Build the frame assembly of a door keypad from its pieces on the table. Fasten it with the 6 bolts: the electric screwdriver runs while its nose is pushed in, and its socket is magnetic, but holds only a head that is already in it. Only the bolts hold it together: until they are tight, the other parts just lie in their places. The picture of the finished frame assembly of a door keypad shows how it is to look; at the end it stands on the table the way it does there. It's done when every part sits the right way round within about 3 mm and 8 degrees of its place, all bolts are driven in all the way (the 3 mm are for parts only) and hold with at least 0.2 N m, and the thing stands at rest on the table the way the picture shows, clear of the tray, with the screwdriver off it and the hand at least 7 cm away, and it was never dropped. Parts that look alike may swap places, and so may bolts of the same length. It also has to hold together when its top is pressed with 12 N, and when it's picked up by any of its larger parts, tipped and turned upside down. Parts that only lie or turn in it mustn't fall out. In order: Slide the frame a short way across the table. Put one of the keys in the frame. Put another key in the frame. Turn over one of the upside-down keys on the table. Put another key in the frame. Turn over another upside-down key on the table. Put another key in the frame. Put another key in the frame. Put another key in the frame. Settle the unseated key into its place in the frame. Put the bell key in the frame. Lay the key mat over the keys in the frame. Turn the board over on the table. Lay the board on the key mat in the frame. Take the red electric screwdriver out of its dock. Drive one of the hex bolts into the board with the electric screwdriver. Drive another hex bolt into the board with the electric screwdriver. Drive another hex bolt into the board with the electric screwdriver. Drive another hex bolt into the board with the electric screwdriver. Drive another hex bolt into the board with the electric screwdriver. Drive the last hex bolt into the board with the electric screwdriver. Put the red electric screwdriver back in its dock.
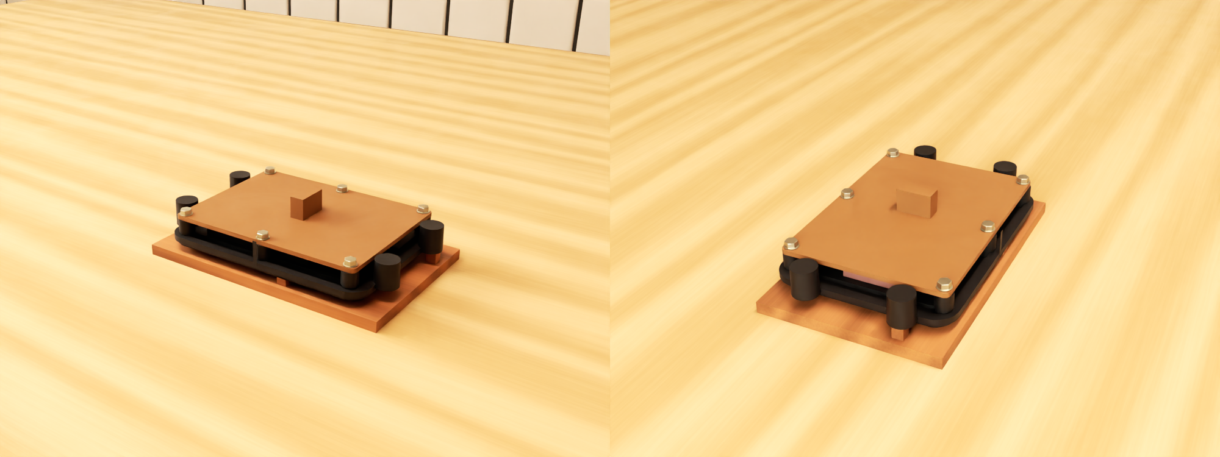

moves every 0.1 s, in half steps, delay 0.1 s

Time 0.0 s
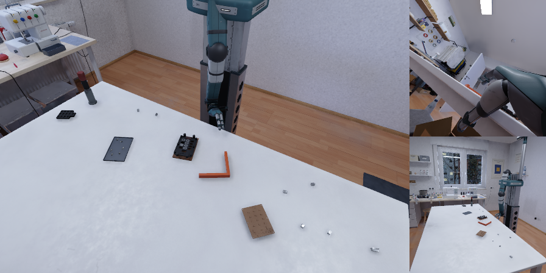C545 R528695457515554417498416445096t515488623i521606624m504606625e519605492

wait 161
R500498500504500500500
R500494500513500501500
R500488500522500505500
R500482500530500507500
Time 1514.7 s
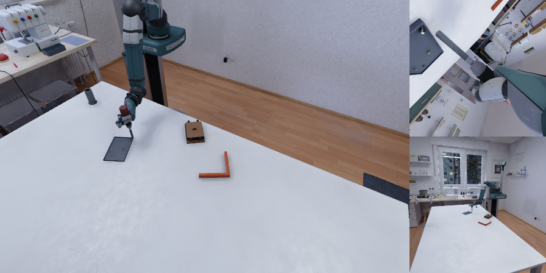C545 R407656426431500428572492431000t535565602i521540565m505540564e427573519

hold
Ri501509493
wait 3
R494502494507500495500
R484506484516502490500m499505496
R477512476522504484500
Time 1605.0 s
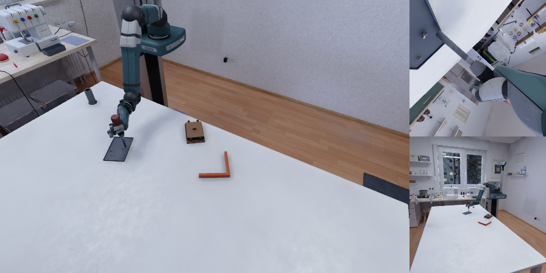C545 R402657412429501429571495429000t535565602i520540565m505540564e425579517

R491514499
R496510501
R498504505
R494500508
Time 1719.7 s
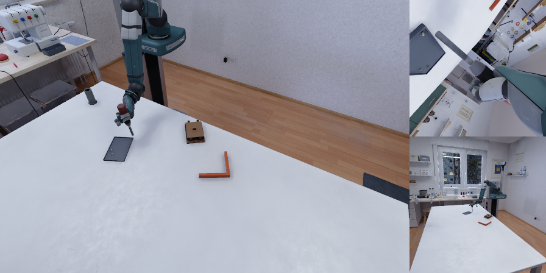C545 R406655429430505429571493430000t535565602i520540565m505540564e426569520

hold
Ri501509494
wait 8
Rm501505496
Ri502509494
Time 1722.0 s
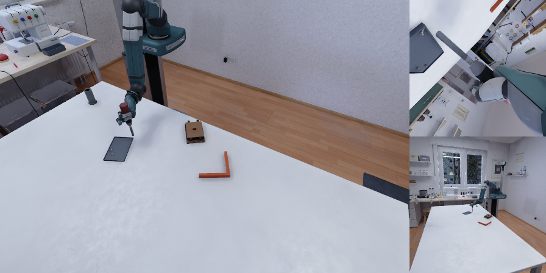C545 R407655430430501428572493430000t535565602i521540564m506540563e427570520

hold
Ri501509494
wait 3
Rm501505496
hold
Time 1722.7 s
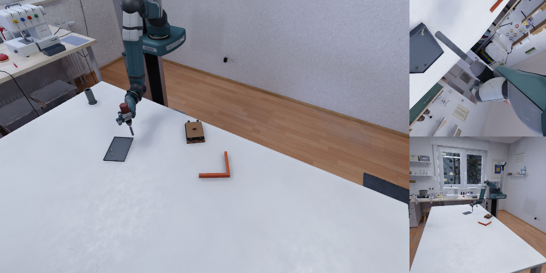C545 R407655430430501428572493431000t535565602i520540564m505540564e427570520

R493502498500502500500
R479506495500504500500
R470510492
R470512492501504497500
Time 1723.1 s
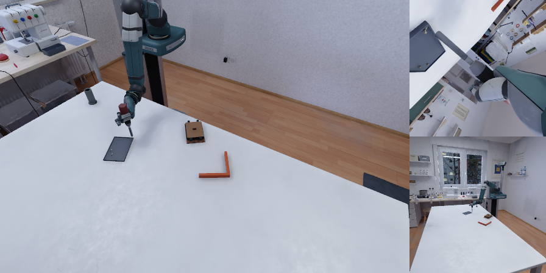C545 R405656429430501429571493430000t535565602i520540564m506540563e426571519

R479516495501504497500
R490518497
R498518501
R501514502500500500500
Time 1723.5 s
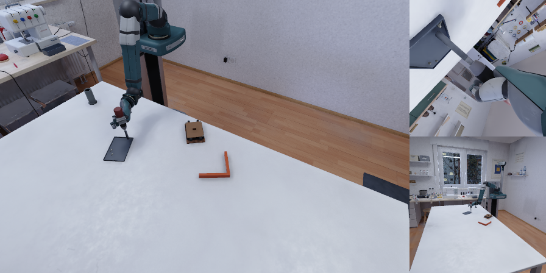C545 R400659428428501431569493428000t535565602i520540564m506540563e424575518

R501512502
R500514500
R500512500
Ri501510495
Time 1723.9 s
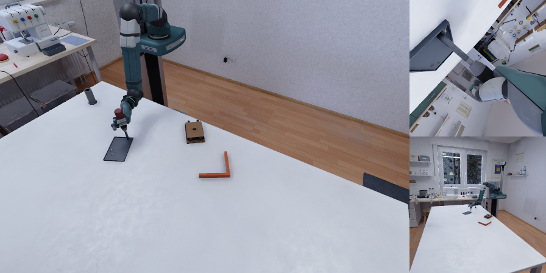C545 R400661427428502431569493428000t535565602i520540564m506540564e424576518

R501502502
R499494504
R499486503500500500500
R496480499501500497500i501509494
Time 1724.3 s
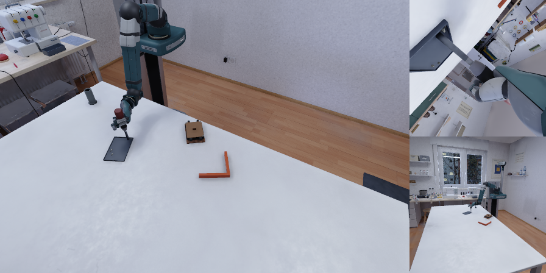C545 R400660428428502431569493428000t535565602i520540565m506540564e424575518

R488480496506502492500
R480494492512504485500
R472508486516506478500m500505496
R469518483518506473500
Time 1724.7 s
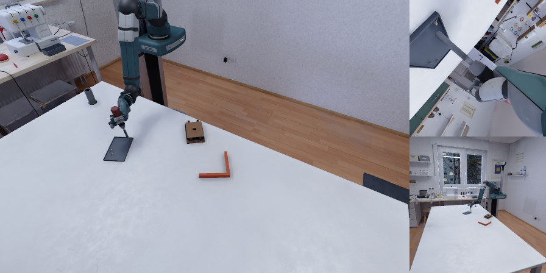C545 R398658427427509432567492427000t535565602i520540565m506540564e423571520

R469518483519508470500
R470520487519510470500
R471522491519510470500i502509494
R472524493519512470500
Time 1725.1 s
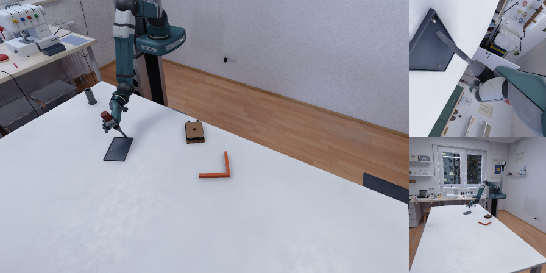C545 R391664424428533440561489421000t535565602i520540565m505540564e420569521

R473524495519512470500
R476526498519512470500
R477528500519514470500
R477528502520514472500
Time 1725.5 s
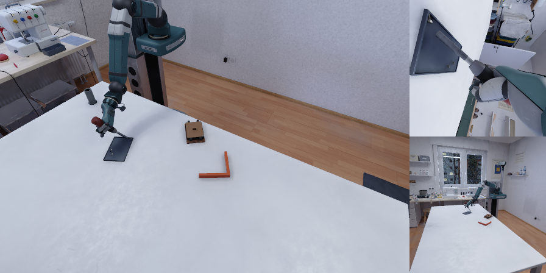C545 R384671423432556452550488414000t535565602i521540565m505540564e417570522

R480528505518516473500
R484528508518516473500i501509494
R485526512517516475500
R489522510514514478500
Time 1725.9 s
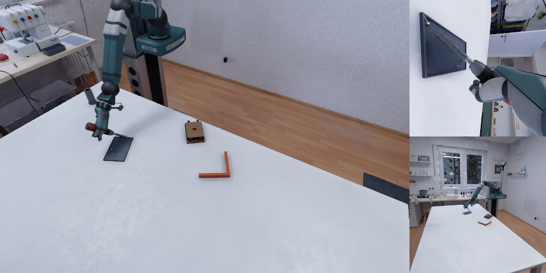C545 R380678424441575469538492408000t535565602i521540565m505540564e414572522

R498520507509510484500
R508518506506504492500
R511514507502502495500
R508506504501500497500
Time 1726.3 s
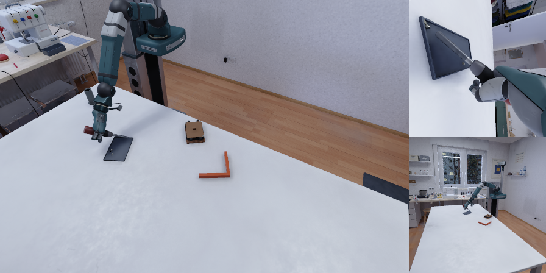C545 R379684427448583479530495405000t535565602i520540565m505540564e412574521

hold
hold
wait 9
Ri500509494
hold
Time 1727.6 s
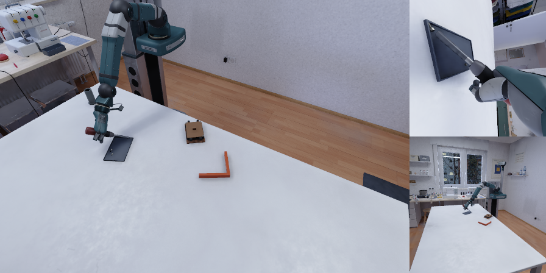C545 R379685427449583480530495405000t535565602i520540565m505540564e413575521

hold
hold
Rm500505496
Ri502509494
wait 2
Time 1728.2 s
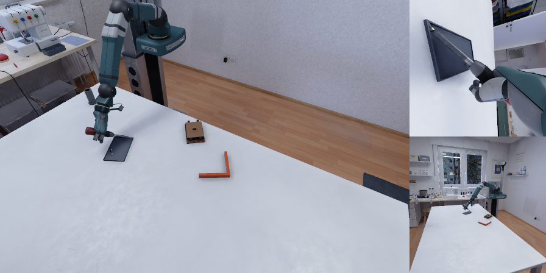C545 R379685427449583480530495405000t535565602i520540565m505540564e413575521

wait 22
R504500499
R506502500m501505496
R508504499
R508502499
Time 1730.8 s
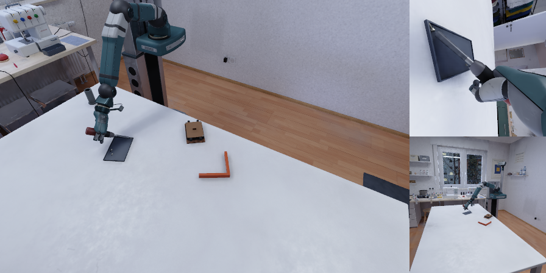C545 R380685427449583480530495405000t535565602i520540565m505540564e413575521

R506500500
R505500502
R505502502m500505496
R504504501
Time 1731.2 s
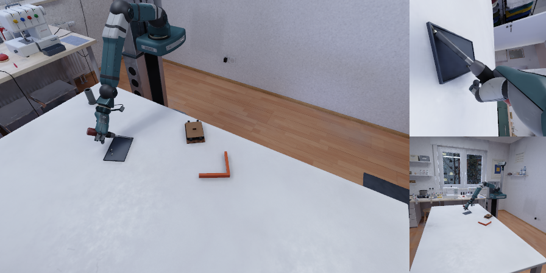C545 R381686427449583480530495405000t535565602i520540565m506540564e413575521

hold
R503500501
R503500503500500500500
R503500501502498499500
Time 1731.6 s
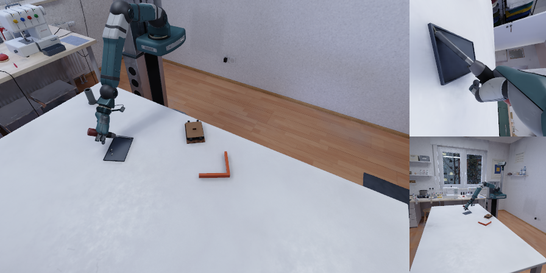C545 R381686427449584480530495405000t535565602i520540564m506540564e413576520

R504502494505496502500
R504500488510492505500i502509493
R505500485511490507500m500505496
R505498485511490507500
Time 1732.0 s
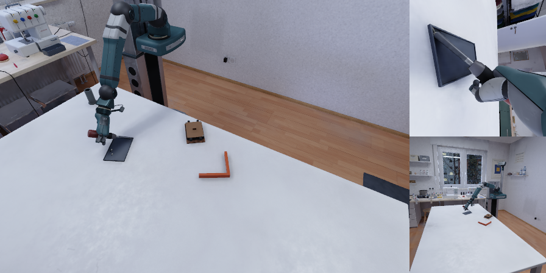C545 R382686425448584482534501406000t535565602i520539564m506540564e414576520

R504498488510490505500
R504498488508490506500i501509494
R505498485508490506500
R506500487508488506500
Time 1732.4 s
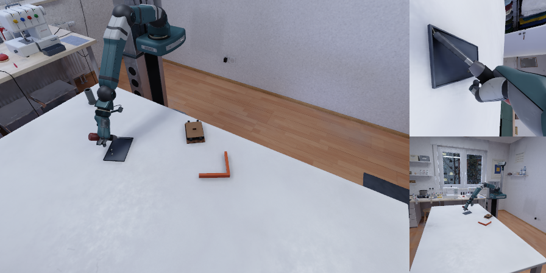C545 R384686422446583484541509409000t535565602i520539564m505540564e415579519

R506500487508488506500
R508498487506490506500
R508500487506488506500
R509500489506488506500
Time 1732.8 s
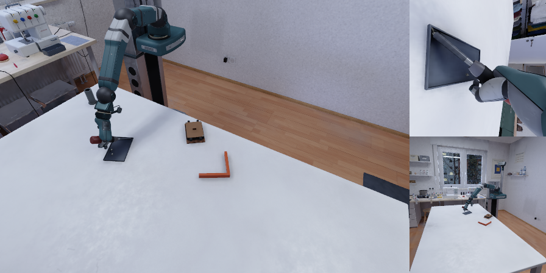C545 R386686418443581484548517414000t535565602i520539564m505540564e416582518

R509498489506488506500
R509498489505488507500i502509495
R509498489504488505500
R511498488504488505500
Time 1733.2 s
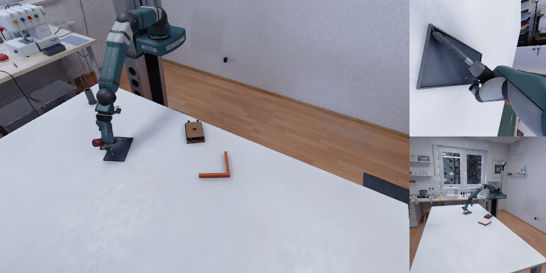C545 R388685415441579483555524420000t535565602i520539564m505540564e418585517

R511498488505488507500
R511500488504488505500
R511498490502488506500
R512498492502490506500
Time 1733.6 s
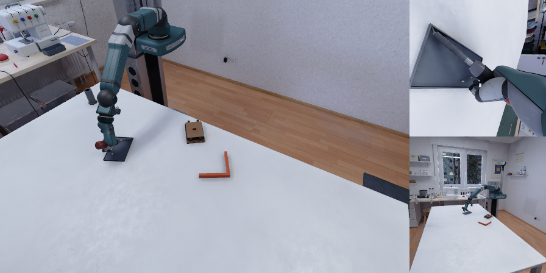C545 R391685412438576481561530427000t535565602i520540565m505540564e419589516

R507498495501494504500
hold
R498498501
R496496501
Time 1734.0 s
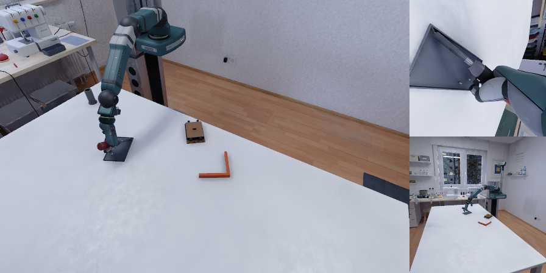C545 R392684411437575479564533430000t535565602i520540565m505540564e420590515

R498496501
R498496501499502498500i501509494
R501494502
hold
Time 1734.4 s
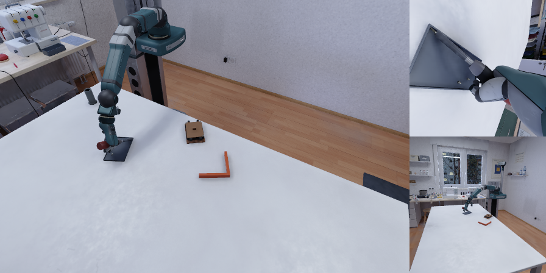C545 R392684411438575479563533430000t535565602i521540565m505540564e420589515

R499494498
R499494496
R499496496
R501496496
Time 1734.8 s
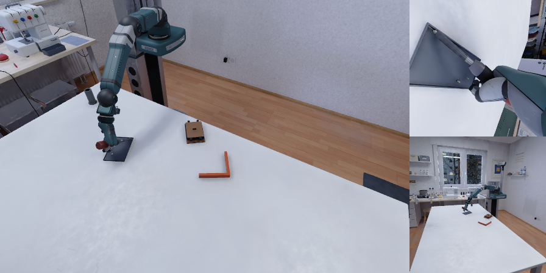C545 R392683410438575479563532429000t535565602i520540565m505540564e420589515

R501492496
R501488496
R501480497496498501500
R507474502491498503500
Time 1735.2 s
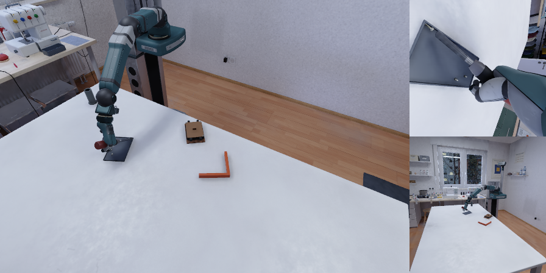C545 R391681409437575478563532429000t535565602i520540565m505540564e420590515

R515468506481496507500
R520464508475492509500
R522464514472492510500
R522466516470492511500m501504496
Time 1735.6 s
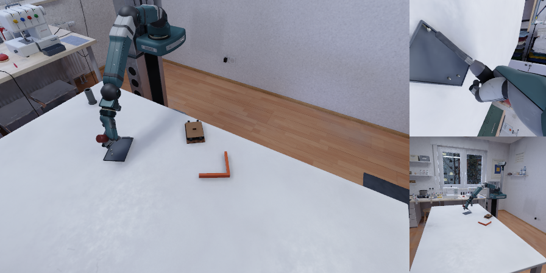C545 R393674410434567465564525428000t535565602i520540565m505540564e421579517

R524466519469492513500
R524468521469492513500
R523468524469492513500
R521470524469492513500
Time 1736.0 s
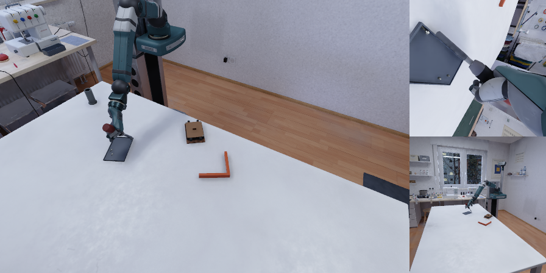C545 R398667414432549447567514427000t535565602i520540565m506540563e424569520

R521472529469494513500m500505496
R521474531469494513500
R522478533469494513500
R520480533469496515500
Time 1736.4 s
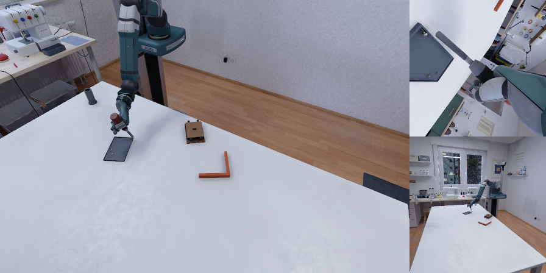C545 R403660420430528434570503428000t535565602i520540565m506540563e426566522

R516482533470496512500
R514484529472498512500m499505497
R512488523478498510500
R508492518485498505500
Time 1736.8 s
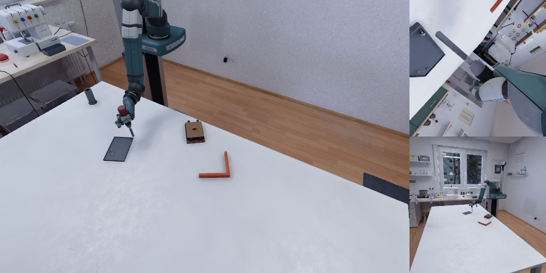C545 R407655426431507428572495430000t535565602i520540565m505540564e427568520

R504496511492500503500
R501498502i501509494
hold
R500498500500500500500
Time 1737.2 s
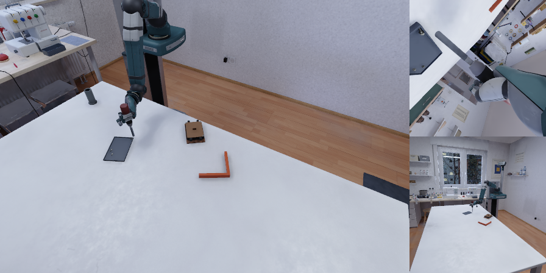C545 R408655428431501428572493431000t535565602i520540565m505540564e427570520

Rm501505496
hold
hold
hold
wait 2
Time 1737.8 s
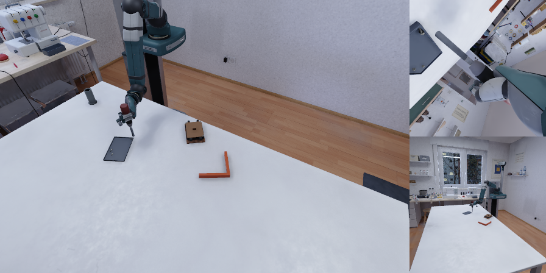C545 R408655428431501428572493431000t535565602i520540565m506540564e427570520

hold
hold
hold
Rm500505496
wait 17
R491504493
R480510484502504499500
R475516483
R481518488
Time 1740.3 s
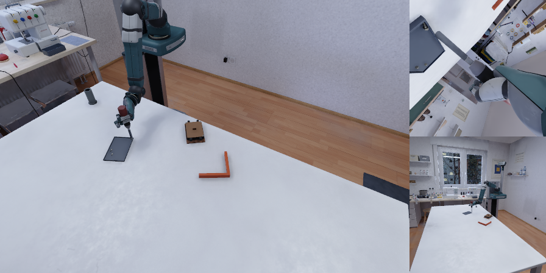C545 R405656426430501429571493430000t535565602i520540564m506540564e426572519

R489518493499502498500
R497520499
R500516500
R501514502m499505496
